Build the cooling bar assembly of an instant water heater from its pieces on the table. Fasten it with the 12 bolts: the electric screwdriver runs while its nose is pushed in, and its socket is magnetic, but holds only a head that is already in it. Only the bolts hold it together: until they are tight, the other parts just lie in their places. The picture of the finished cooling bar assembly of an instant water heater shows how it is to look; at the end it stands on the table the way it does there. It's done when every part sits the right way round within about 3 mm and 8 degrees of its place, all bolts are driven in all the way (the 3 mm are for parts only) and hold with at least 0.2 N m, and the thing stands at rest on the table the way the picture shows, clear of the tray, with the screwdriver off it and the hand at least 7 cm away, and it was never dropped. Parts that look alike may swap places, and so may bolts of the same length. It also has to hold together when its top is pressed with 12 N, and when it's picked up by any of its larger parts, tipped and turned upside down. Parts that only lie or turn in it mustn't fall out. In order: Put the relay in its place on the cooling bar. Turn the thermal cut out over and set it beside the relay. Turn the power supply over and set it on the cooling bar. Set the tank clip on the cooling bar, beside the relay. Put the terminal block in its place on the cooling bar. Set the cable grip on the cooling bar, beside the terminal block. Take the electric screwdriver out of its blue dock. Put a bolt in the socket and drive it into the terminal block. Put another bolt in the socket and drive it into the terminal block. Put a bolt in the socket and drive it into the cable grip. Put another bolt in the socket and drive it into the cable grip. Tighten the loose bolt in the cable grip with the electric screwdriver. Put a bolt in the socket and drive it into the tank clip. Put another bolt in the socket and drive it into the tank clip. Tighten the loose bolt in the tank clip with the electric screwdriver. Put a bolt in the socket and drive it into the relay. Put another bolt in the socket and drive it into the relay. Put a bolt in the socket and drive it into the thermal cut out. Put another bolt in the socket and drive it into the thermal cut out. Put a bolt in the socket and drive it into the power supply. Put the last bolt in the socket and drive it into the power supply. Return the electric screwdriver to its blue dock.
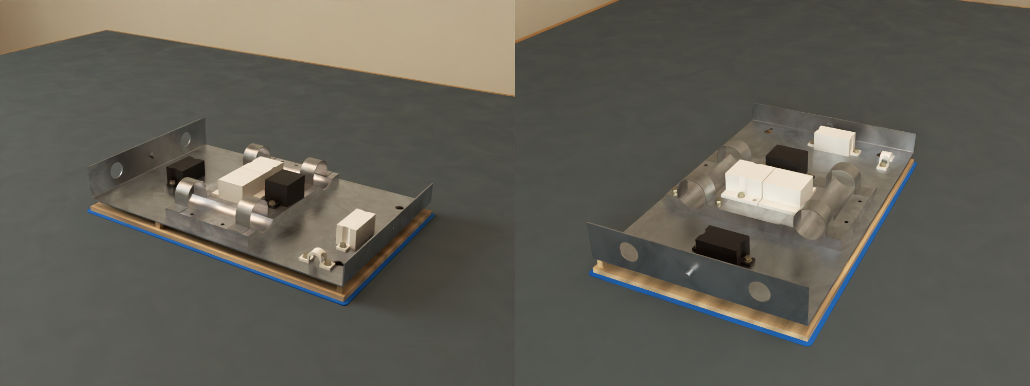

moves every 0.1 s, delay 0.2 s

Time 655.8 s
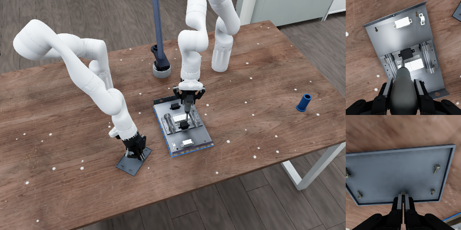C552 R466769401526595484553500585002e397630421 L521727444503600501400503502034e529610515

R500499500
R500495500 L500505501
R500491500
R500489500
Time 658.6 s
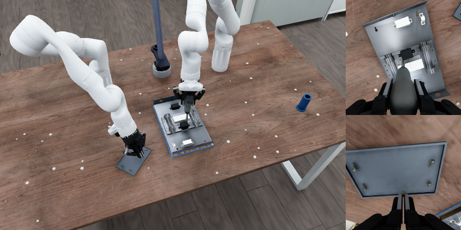C552 R466764401526595484553500585002e394629424 L521728444503600502400503501034e529611514

hold
hold
hold
hold
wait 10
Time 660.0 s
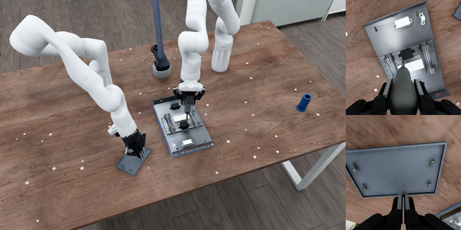C552 R466764401526595484553500585002e394629424 L521728444503600502400503501034e529611514

hold
hold
hold
hold
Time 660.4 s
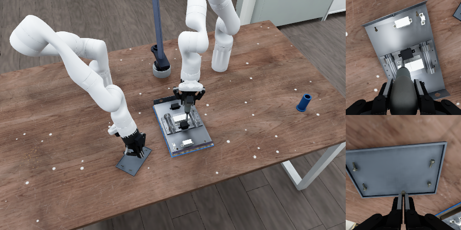C552 R466764401526595484553500585002e394629424 L521728444503600502400503501034e529611514

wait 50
R500499500501501500500 L500503501
R500499501503503499500 L500501501
R500499503505505498500 L499498501
R499498506508509496500 L499494500
R499495509512513495500 L500488500
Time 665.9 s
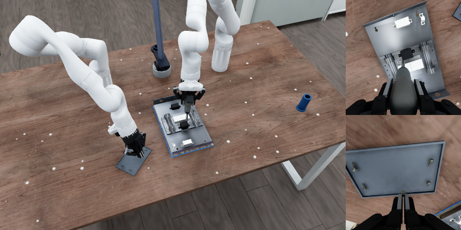C552 R466764402526595485555498584002e393629424 L521728444503600501400503501034e529610515

R498495512517516494500 L500480500
R499494513520519493500 L498476499
R499494514522520494500 L493478498
R499494514523520495500 L485479496e494502502
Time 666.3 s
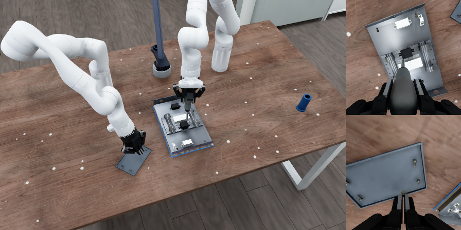C552 R466762406531595496568481571002e384634422 L521723444503600501400503501034e530609516

R499494516523520495500 L476481493
R500494516524520496500 L467484492
R500495516524520498500 L458486490
R500495516525519500500 L451487488
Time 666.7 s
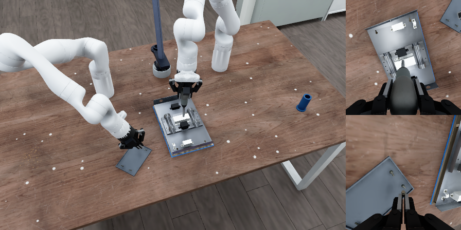C552 R467758412540591515582458538002e372643421 L515714442503600501400503501034e529609518

R500495516525518500500 L447490487
R499495515526518501500 L448494486
R499496515526517502500 L450496487500501501500e474526482
R499496516526516503500 L454497488
